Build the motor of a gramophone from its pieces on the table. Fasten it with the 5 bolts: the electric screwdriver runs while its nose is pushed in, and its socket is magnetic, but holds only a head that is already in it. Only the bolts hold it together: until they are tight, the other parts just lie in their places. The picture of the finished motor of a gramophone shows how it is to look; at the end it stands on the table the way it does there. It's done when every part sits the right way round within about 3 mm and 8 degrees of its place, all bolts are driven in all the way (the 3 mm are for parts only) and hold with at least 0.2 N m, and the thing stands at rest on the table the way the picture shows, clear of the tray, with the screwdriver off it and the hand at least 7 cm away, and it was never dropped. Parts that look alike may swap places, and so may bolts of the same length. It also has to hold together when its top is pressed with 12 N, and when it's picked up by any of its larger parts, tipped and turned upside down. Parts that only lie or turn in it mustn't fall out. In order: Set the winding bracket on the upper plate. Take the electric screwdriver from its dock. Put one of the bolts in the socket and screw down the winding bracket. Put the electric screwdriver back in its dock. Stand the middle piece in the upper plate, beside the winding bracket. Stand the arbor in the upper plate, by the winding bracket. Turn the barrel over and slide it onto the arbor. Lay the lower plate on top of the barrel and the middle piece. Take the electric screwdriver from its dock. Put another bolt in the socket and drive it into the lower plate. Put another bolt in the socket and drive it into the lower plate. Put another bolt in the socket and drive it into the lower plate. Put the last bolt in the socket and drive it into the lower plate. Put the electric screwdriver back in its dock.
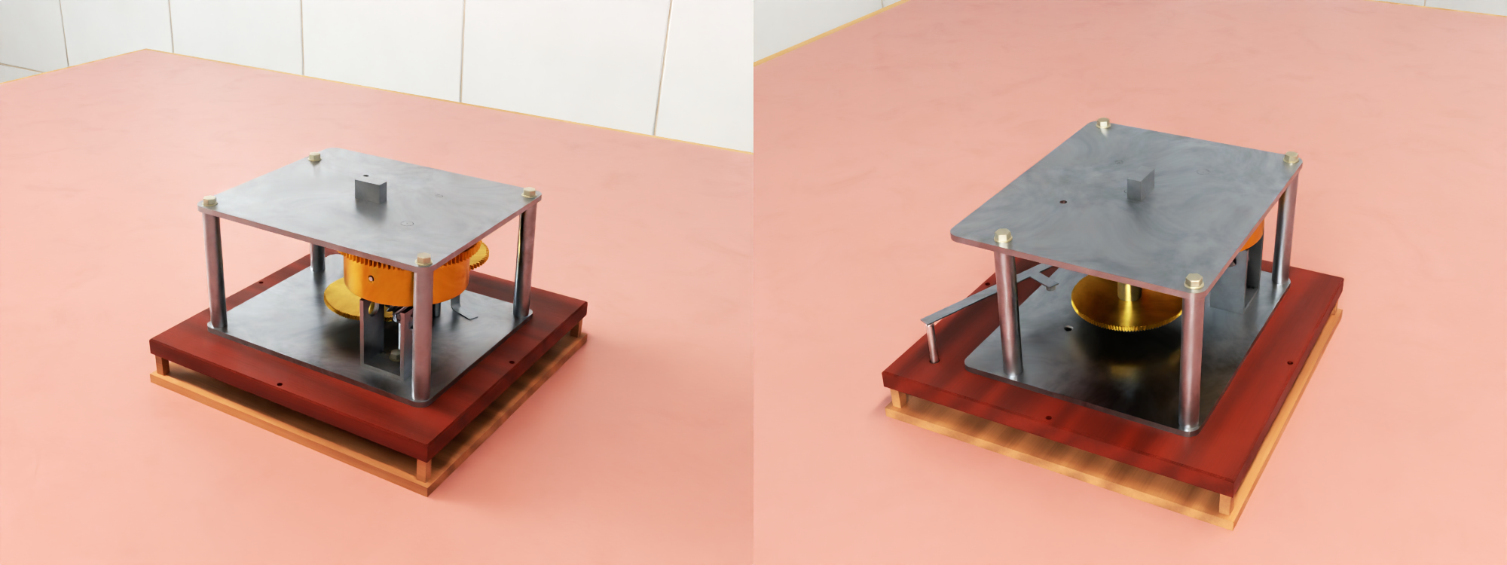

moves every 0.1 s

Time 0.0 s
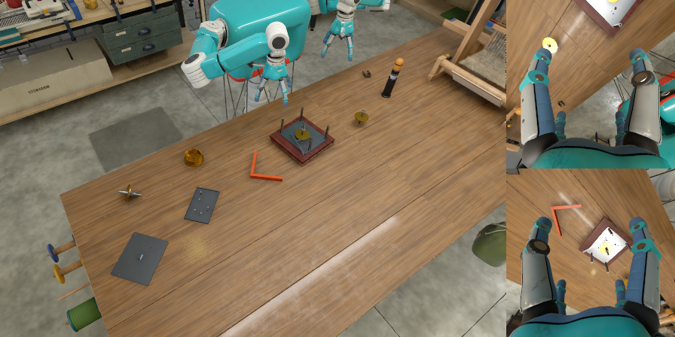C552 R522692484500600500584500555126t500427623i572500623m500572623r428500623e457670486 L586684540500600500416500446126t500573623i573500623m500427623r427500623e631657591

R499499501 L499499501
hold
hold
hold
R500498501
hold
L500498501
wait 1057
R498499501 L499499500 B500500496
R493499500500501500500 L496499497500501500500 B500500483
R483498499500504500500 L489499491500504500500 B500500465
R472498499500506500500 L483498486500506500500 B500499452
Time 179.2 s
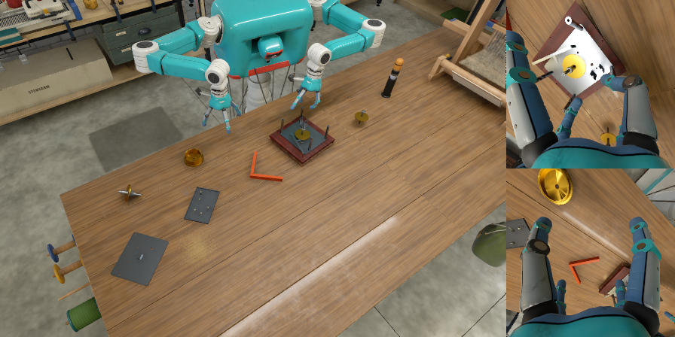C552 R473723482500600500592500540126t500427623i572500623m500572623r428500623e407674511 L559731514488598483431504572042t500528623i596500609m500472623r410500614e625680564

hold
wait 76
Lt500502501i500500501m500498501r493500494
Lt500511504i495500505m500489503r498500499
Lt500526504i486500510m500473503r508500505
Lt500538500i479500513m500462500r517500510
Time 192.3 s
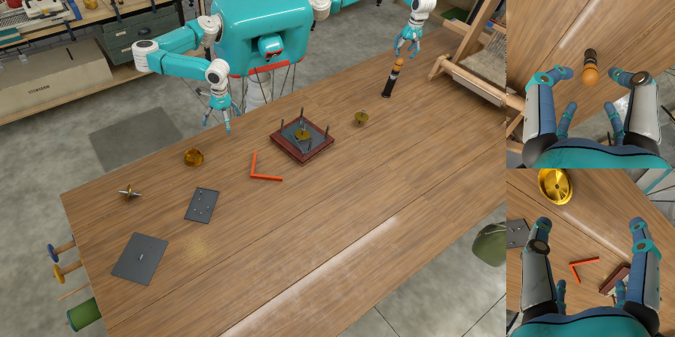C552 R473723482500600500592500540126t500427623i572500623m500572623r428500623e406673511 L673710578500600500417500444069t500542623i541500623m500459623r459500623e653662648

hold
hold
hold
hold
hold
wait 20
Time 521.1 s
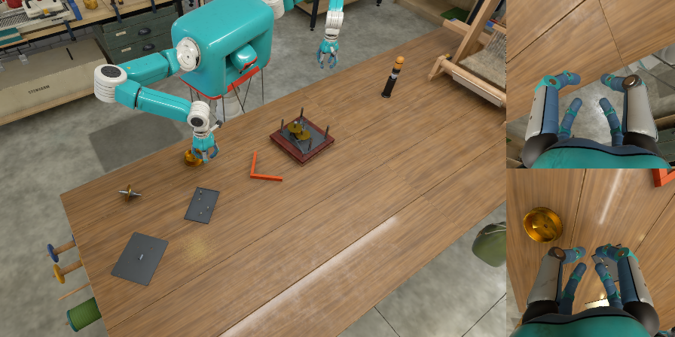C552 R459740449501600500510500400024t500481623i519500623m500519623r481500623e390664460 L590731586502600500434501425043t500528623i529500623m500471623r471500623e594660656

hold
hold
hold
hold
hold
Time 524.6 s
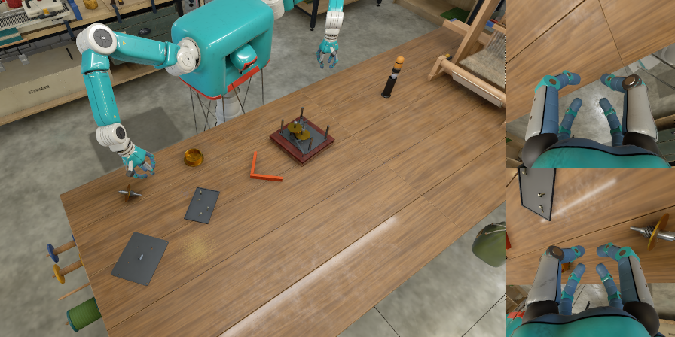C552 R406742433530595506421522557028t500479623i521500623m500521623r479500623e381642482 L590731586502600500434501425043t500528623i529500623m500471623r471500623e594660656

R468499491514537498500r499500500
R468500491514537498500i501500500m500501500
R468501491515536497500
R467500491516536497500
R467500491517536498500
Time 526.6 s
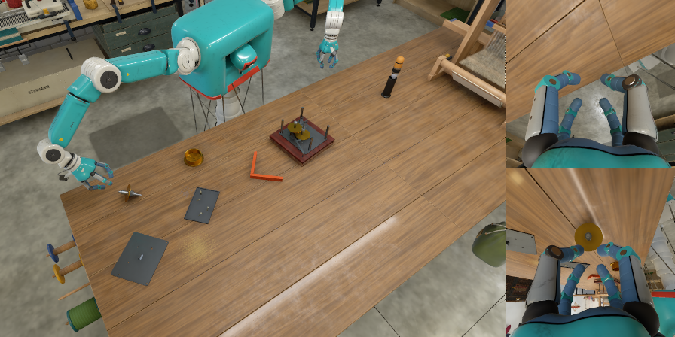C552 R370744422549587509548464580031t500478623i522500623m500522623r478500623e382662467 L590731586502600500434501425043t500528623i529500623m500471623r471500623e594660656

hold
hold
hold
hold
hold
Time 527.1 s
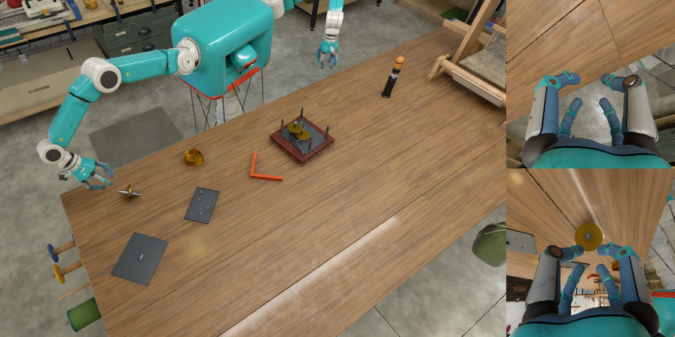C552 R370744422549587509548464580031t500478623i522500623m500522623r478500623e382662467 L590731586502600500434501425043t500528623i529500623m500471623r471500623e594660656

hold
hold
hold
hold
hold
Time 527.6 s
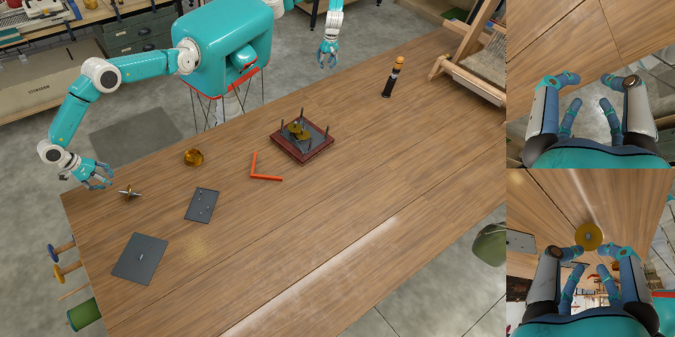C552 R370744422549587509548464580031t500478623i522500623m500522623r478500623e382662467 L590731586502600500434501425043t500528623i529500623m500471623r471500623e594660656

hold
hold
hold
hold
hold
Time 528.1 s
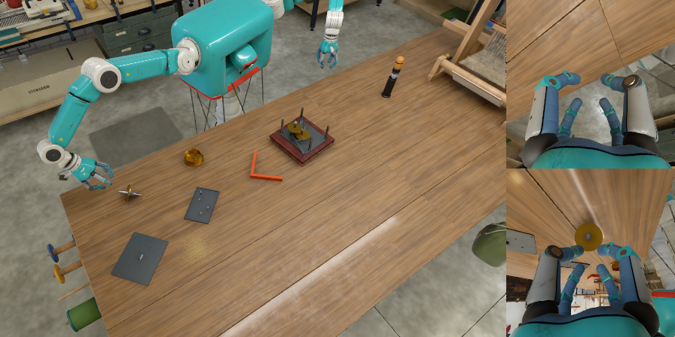C552 R370744422549587509548464580031t500478623i522500623m500522623r478500623e382662467 L590731586502600500434501425043t500528623i529500623m500471623r471500623e594660656

hold
hold
hold
hold
hold
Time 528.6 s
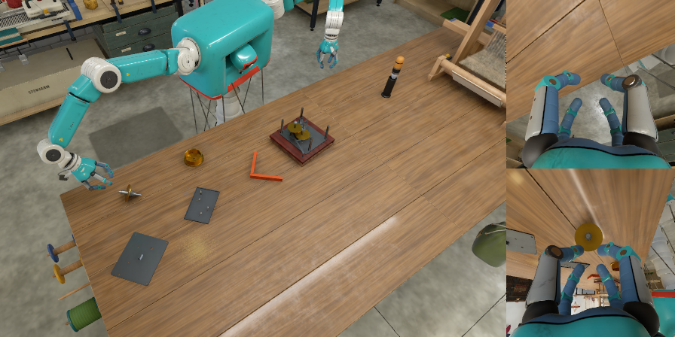C552 R370744422549587509548464580031t500478623i522500623m500522623r478500623e382662467 L590731586502600500434501425043t500528623i529500623m500471623r471500623e594660656

hold
hold
hold
hold
hold
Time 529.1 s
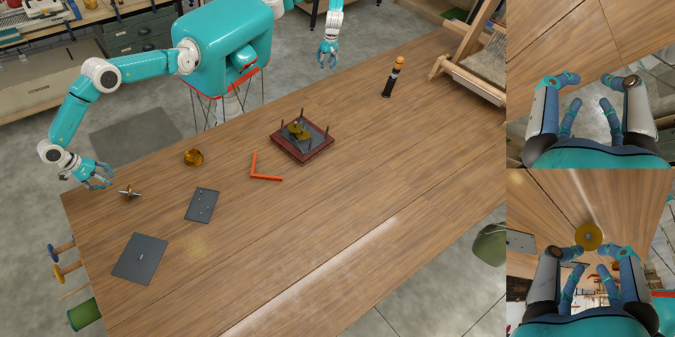C552 R370744422549587509548464580031t500478623i522500623m500522623r478500623e382662467 L590731586502600500434501425043t500528623i529500623m500471623r471500623e594660656

hold
R500500500
R502506500
R505514500
R509521499
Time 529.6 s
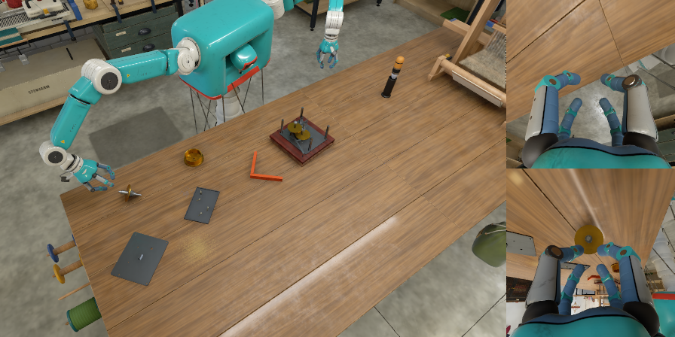C552 R371747421549587509548464580031t500478623i522500623m500522623r478500623e382663466 L590731586502600500434501425043t500528623i529500623m500471623r471500623e594660656

R511525499
R512526500
R512523501
R509516502
R506508501
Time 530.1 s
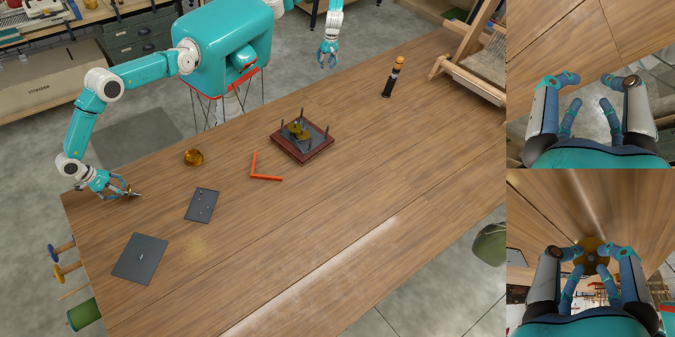C552 R376760421549586509548464580031t500478623i522500623m500522623r478500623e383669464 L590731586502600500434501425043t500528623i529500623m500471623r471500623e594660656

R503503500
hold
hold
hold
hold
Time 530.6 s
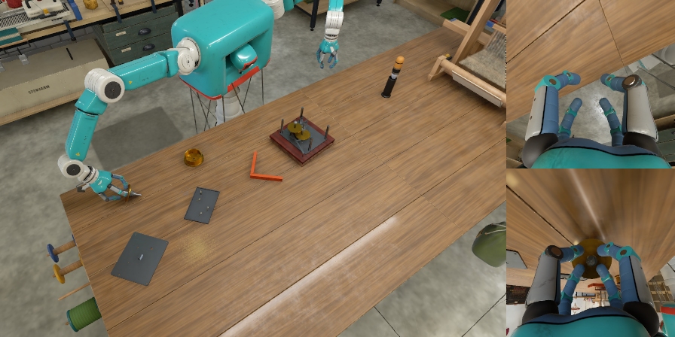C552 R378762421549587509548464580031t500478623i522500623m500522623r478500623e383669464 L590731586502600500434501425043t500528623i529500623m500471623r471500623e594660656

hold
hold
hold
hold
hold
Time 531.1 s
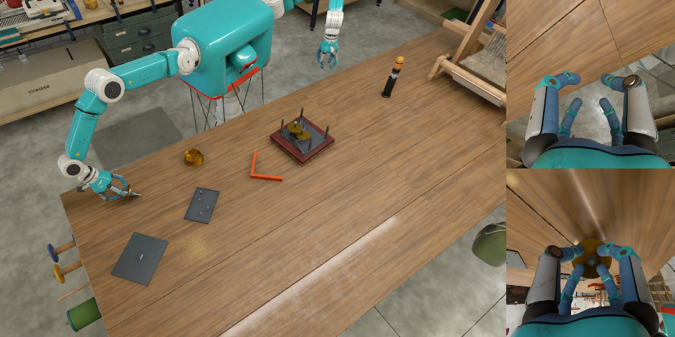C552 R378762421549587509548464580031t500478623i522500623m500522623r478500623e383669464 L590731586502600500434501425043t500528623i529500623m500471623r471500623e594660656

hold
hold
hold
hold
hold
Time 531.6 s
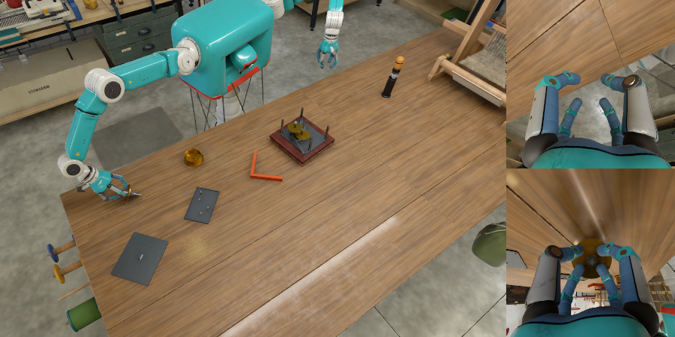C552 R378762421549587509548464580031t500478623i522500623m500522623r478500623e383669464 L590731586502600500434501425043t500528623i529500623m500471623r471500623e594660656

hold
hold
hold
hold
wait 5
R500498501
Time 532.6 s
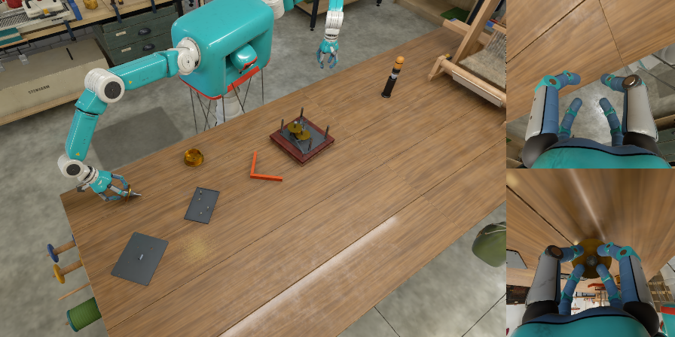C552 R378762421549587509548464580031t500478623i522500623m500522623r478500623e383669464 L590731586502600500434501425043t500528623i529500623m500471623r471500623e594660656

R501498502t500502500i498500500m500498500r502500500
Rt500506500i495500500m500495500r506500500
Ri495500500m500495500
Rt500506500i495500500m500494500r506500500
Rt500506500i494500500m500494500r506500500
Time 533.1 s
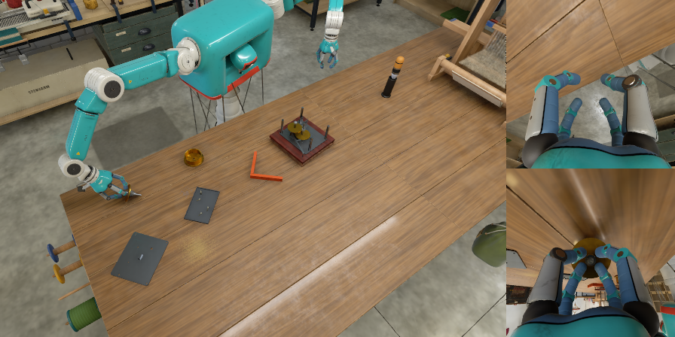C552 R378761422549587509548464580022t500483623i518500623m500518623r482500624e383669464 L590731586502600500434501425043t500528623i529500623m500471623r471500623e594660656

Rt500505500i494500500m500494500r506500500
Rt500506500i494500500m500494500r506500500
Rt500501499i499500499m500499499r506500499
Rt500506497i492500496m500492496r507500496
Rt500512493i483500490m500483490r515500490
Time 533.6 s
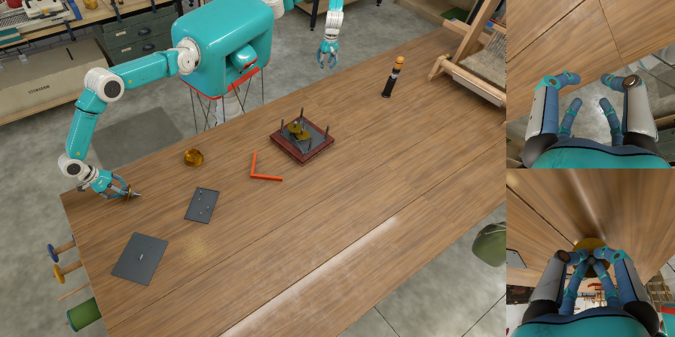C552 R378761422549587509548464580014t500487624i515500624m500514624r487500624e383669464 L590731586502600500434501425043t500528623i529500623m500471623r471500623e594660656

Rt500517490i476500485m500476485r522500485
Rt500517490i475500485
Ri476500485
hold
hold
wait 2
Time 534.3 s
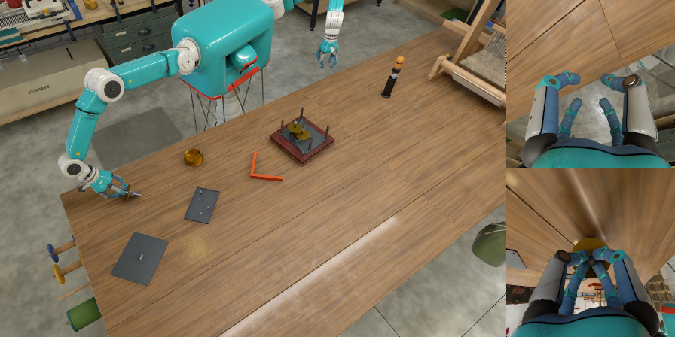C552 R378761422550586509548464580011t500488623i513500623m500513623r489500623e383669464 L590731586502600500434501425043t500528623i529500623m500471623r471500623e594660656

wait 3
Rm501477486
Rm501477486r521500487
Rm501477486
Rm501477486
Rm501477486
Rm501478486
Rm501478486
